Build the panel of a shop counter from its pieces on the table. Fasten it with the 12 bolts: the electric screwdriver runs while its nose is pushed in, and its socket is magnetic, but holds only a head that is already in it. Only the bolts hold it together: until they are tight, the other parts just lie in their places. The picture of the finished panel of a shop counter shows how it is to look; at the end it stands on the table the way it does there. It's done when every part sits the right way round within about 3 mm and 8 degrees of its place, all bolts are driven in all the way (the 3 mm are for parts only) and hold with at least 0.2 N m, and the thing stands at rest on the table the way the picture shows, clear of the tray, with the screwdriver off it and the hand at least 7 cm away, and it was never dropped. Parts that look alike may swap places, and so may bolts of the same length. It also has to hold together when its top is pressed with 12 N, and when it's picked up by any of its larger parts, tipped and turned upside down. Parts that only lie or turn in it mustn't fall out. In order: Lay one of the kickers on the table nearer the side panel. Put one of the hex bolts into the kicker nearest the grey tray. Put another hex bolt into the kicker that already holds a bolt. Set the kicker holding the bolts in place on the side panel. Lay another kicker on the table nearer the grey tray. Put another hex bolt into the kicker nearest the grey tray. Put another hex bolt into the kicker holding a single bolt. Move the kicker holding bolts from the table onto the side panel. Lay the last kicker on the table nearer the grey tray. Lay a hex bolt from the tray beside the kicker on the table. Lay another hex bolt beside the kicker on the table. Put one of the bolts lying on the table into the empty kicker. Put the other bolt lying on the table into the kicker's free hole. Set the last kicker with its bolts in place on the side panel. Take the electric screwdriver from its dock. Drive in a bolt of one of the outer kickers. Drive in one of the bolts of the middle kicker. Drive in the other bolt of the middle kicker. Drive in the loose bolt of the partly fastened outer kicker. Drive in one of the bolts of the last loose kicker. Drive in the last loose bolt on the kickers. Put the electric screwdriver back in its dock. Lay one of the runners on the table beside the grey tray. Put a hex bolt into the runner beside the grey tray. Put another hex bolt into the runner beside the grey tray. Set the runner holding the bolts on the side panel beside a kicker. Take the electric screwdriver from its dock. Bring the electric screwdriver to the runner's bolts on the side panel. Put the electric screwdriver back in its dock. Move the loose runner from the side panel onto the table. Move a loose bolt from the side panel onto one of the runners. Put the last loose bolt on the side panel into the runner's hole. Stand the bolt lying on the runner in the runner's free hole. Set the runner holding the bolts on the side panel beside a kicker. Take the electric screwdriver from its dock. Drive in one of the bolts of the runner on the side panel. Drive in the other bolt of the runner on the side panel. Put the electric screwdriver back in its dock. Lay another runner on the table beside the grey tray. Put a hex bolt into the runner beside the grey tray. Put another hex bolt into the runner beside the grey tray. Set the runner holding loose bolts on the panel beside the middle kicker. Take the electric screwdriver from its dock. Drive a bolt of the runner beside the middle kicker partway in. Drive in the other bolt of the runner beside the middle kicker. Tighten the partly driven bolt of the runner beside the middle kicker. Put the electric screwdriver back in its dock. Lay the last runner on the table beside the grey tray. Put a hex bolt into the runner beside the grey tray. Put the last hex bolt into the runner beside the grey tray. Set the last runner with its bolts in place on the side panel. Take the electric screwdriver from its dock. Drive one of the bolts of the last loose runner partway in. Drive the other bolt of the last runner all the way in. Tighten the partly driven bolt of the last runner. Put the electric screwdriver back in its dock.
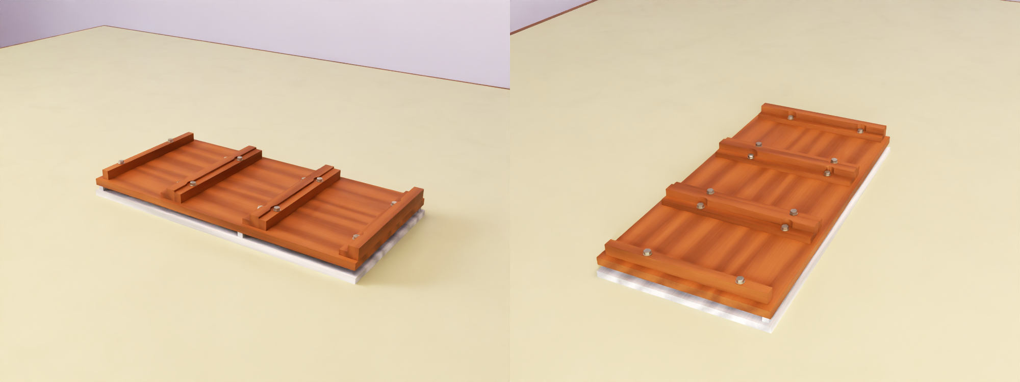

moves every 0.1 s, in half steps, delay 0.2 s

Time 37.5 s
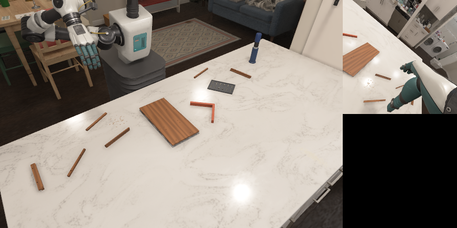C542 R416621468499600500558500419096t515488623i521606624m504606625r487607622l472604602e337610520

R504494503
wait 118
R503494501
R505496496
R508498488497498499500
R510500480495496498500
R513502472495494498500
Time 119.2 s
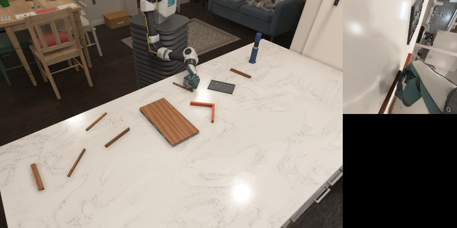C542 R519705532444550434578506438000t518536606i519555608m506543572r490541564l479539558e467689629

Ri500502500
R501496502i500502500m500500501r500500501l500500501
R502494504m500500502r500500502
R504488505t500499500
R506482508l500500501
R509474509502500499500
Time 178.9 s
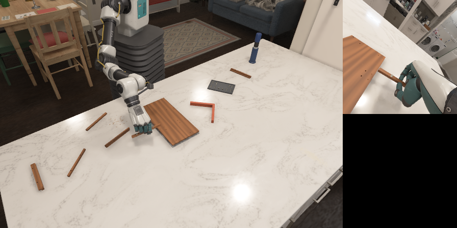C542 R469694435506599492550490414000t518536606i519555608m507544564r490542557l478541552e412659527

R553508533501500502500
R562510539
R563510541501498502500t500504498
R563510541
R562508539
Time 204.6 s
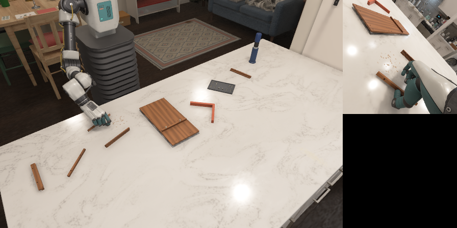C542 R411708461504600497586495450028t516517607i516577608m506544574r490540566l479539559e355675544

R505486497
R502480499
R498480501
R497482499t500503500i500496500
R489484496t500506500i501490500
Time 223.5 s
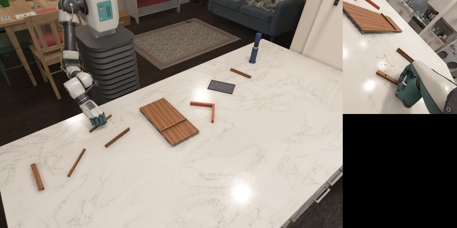C542 R409708462507600494578491439000t516537603i519553608m507544570r490540562l479539556e353677548

Rm500500497r500501498l500501498
Rm500500497
Rr499501499l500501499
Rr499501499
hold
Rr500501499
Rr500501499
R504510503t501502502
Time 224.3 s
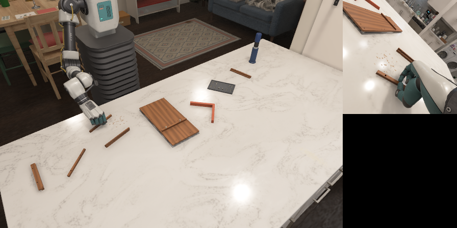C542 R409708462507600494578491439000t517538603i519552607m507544565r490542558l479541552e353677548

R504508503
R502506504
R502502504
R502494504i500497499
R504486505
R502476504
R500470504t501502500i501497498m500501500
R499472503
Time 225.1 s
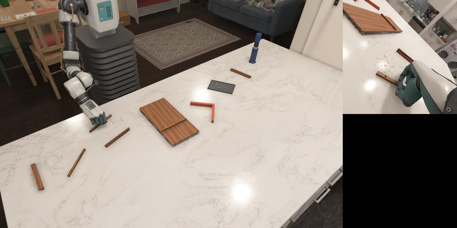C542 R410707462507600495578492438000t517539604i519551607m507544565r490542558l479541552e353677548

R499498503i501497498
hold
hold
hold
hold
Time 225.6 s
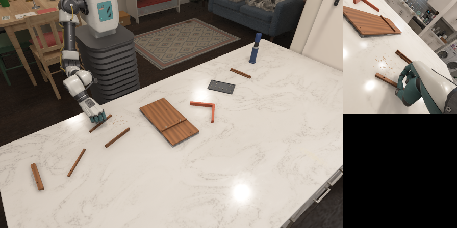C542 R409705462507600495578492439000t518540605i520550607m507545565r490542558l479541552e352677548

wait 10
Rt500498501i499501500m500499502r500500502l500500501
Rt500492502i498510501m500499505r500500504l500500503
Rt500489502i498515501m499500506r500497505l501497504
Rt500490502i498513500m500500503r500498506l500498506
Rt500494501m500500502l500499504
Rt500498500m500499504
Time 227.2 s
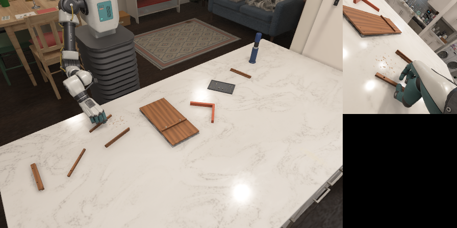C542 R409705462507600495578492439010t517530607i518564608m506544570r490540563l479539557e352677548

Ri500501500
Rr500500501
R494492496
R486488489501498502500
R471482480503496505500
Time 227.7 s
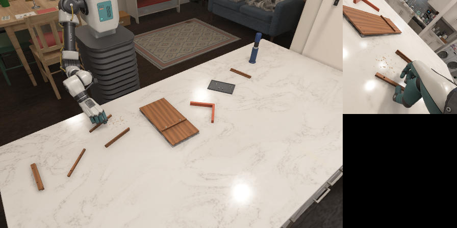C542 R409705462507600495578492439012t518528607i517567608m506543574r490540566l479539559e352677547

R457480474503494507500
R446484470504494509500
R444488469504494509500
R456492476505496506500
R473494484504496503500
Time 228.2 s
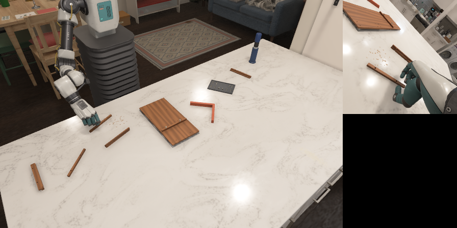C542 R398702455501600498581498442012t518528607i517567608m506543574r490540566l479539559e347671540

R487496495501498502500
hold
hold
hold
hold
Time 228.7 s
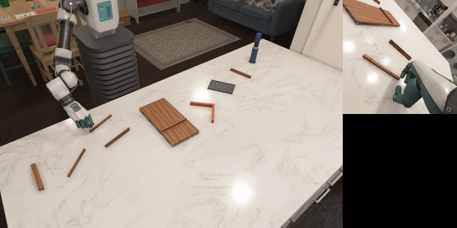C542 R394702453499600500582500443012t518528607i517567608m506543574r490540566l479539559e346668538

hold
hold
R501496502
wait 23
R502496504t500504500i500496500
R506498508t500502499i500498499r500500499
R515500513499502498500t500504498i500496498m500500497r500500497l500500498
R529504524497504495500t500503499i500497499l501500497
R543508535495506494500t500503499m500500497r500500497
R550512541495506494500m500500497r500500497l501501497
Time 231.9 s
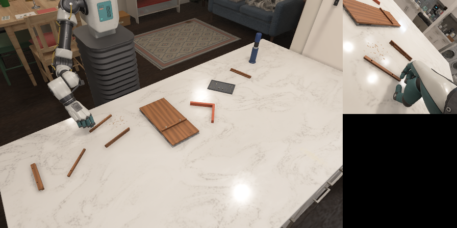C542 R397703455501600499581499442006t518532605i518563606m506543572r490540564l479539557e347670539

R552514540495506494500t500502500i500498500m500500497r500500497
R543518531497504493500t500498501i500501501m500500502r500501504l500500504
R530520521m500500505r500501504
R514516511
R505512506r500500501
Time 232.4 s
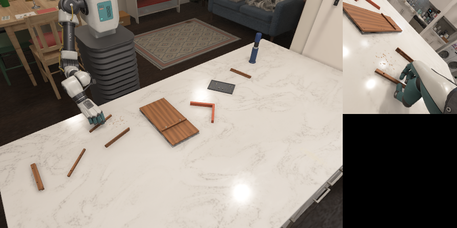C542 R408707462506600496579493439005t518532606i518562607m506543572r490540565l479539559e351677548

R502506504
hold
R501498502
Rt500504500i500496500
Ri500495500
Rt500504500
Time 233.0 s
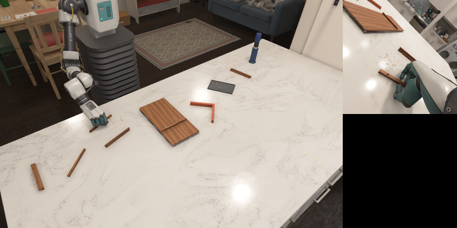C542 R409710463506600496579493439006t517532606i518563608m506543574r490540566l479539560e352678549

Ri501495500
Ri501495500
Rt500502500i501495500
Rt500499499i500499499
Rt500502498i500498498m500500498r500500498l500500497
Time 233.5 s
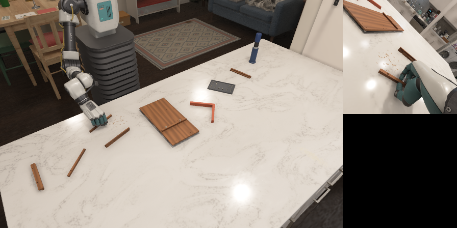C542 R409709463506600496579492439000t517535607i519555608m506543574r490540566l479539560e352677549

Rt501502498m500500497r500500497
Rt501504499i501497499m500500497
Rm500500497r500500497l500500498
Rt500504499m500500497r500500497l501500498
Ri500496498m500500497l501501498
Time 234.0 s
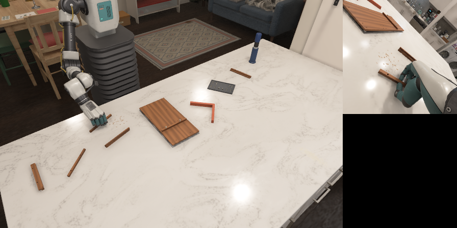C542 R409710463506600496579492439000t518536606i519555608m506543571r490540563l479539557e352677549

Rm500500497r500500497l500501498
Rm500500497r500501498l500500498
Rr500501498l500500498
Rm500501498l500501498
Rt501504498r500501499l500501499
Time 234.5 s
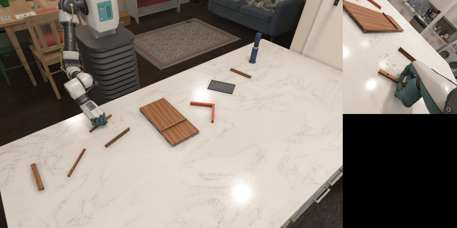C542 R409710463506600496579492439000t517536606i519555608m507543565r490541558l479540553e352677549

hold
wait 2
R501496502
R501494502
R501492502
R501486502
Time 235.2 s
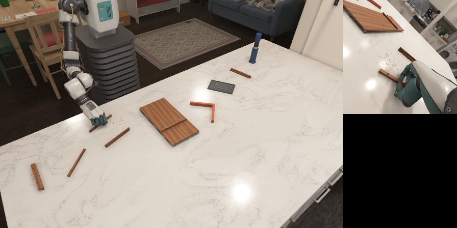C542 R409709463506600496579493439000t518536606i519555608m507544565r490542558l479541552e352677549

R501480502
R501472502
R501468502
R501470502
R501478502
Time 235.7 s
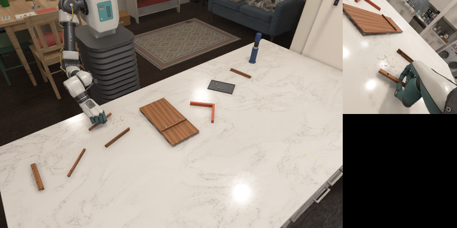C542 R409705462506600496579492439000t518536606i519555608m507544565r490542558l479541552e352677547

R501486502
hold
R501494502
hold
hold
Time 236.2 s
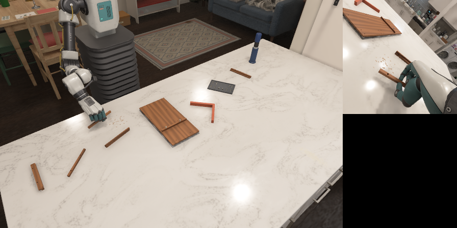C542 R409702462506600496579492439000t518536606i519555608m507544565r490542558l479541552e352676547

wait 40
R500496504498498501500
R500494504498494501500
R501492506499486498500
R502490508499478498500
R501488511500470500500
R501486513500466500500
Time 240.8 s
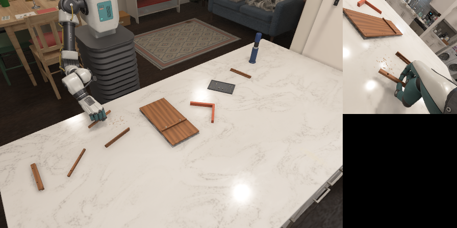C542 R409702463507600496582492444000t518536606i519555608m507544565r490542558l479541552e351675546

R501484513499464498500
R501484513499462498500
R501484513499462498500
R503486512500462500500
R504484514500462500500
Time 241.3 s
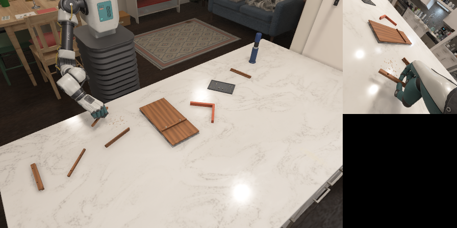C542 R410699465508600497595491471000t518536606i519555608m507544565r490542558l479541552e349671540

R504482514500462500500
R502482514499462498500
R502482514499462498500
R502484514500464500500
R504484514500464500500
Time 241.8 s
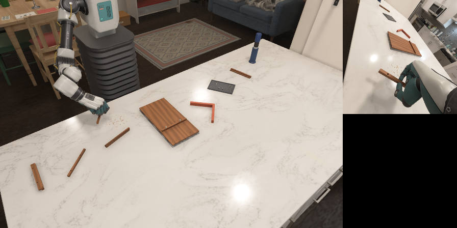C542 R410696468509600500600491503000t518536606i519555608m507544565r490542558l479541552e351667535

R504484514500464500500
R503484512500462500500
R503486512500466500500
R502488510500470500500
R502490508500478500500
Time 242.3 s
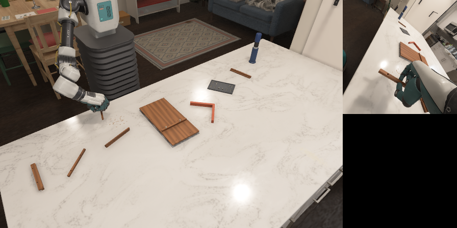C542 R411693471509600502594490534000t518536606i519555608m507544565r490542558l479541552e358662530

R503492507500484500500
hold
hold
hold
hold
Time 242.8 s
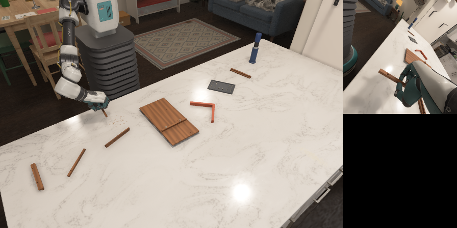C542 R411692472509600504588490547000t518536606i519555608m507544565r490542558l479541552e361660529

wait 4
B501501501
B504506505
B508516513
B514528523
B520538532
B524546538
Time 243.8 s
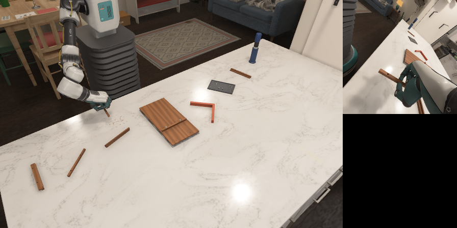C542 R419692473510599504586490549000t518536606i519555608m507544564r490542558l479541552e372660529

B527554543
B528558547
B529559549
B529559549
B528557547
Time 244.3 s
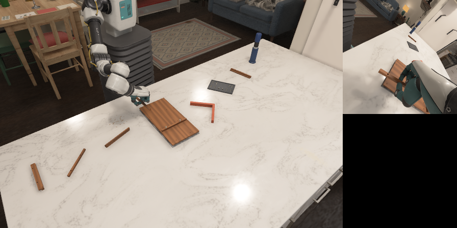C542 R472692487508600505578490562000t518536606i519555608m507544564r490542558l479541552e418660535

B526552543
B523546538
B519537530
B513526522
B508516513
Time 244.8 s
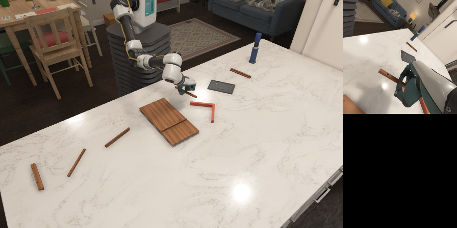C542 R523692509507600506567491573000t518536606i519555608m507544564r490542558l479541552e459660546

hold
R496496500
hold
hold
hold
